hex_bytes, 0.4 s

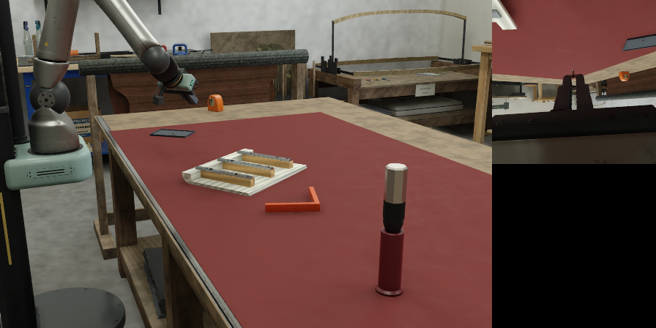R -174 302 1789, 37 63 68, -88 0 47, 6. Base. Camera 496, 0 28 96, 100 2 0

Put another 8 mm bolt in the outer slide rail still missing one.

A9B4EA5EC86F58B856FFB800800800
